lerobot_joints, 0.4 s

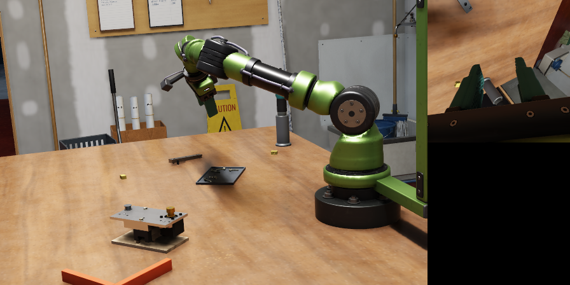R joints 34 69 -77 64 29 64 65, 158 -616 151, -30 -54 -79, 23 -84 49, 47. Camera 561 1185 455, -22 -95 -22, -97 24 -7
{"j1.pos": 34.2, "j2.pos": 69.1, "j3.pos": -76.8, "j4.pos": 63.5, "j5.pos": 29.4, "j6.pos": 63.6, "j7.pos": 65.4, "grip.pos": 50}

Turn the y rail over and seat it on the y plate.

{"j1.pos": 35.6, "j2.pos": 77.7, "j3.pos": -72.8, "j4.pos": 47.8, "j5.pos": 17.0, "j6.pos": 71.5, "j7.pos": 52.1, "grip.pos": 50}
